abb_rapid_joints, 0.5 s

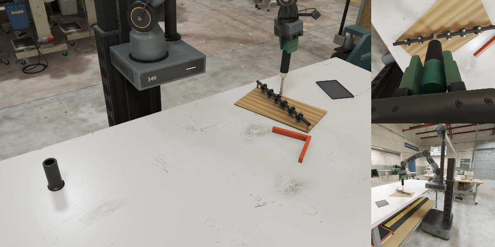R joints -45 32 91 7 48 139, 425 384 243, 5 18 -98, 99 -16 2, 30. Torso joints 525. Base. Camera 1267 -544 732, -71 42 -57, 51 86 -1
MoveAbsJ [-44.6,31.6,90.8,6.7,48.3,139.3], vmax, fine, tool0;
g_MoveTo 30.4;
Set_torso [525.3];
Set_base [0.0,0.0,0.0];

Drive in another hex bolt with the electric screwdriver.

MoveAbsJ [-44.5,32.0,90.0,7.4,50.0,138.9], vmax, fine, tool0;
g_MoveTo 0.0;
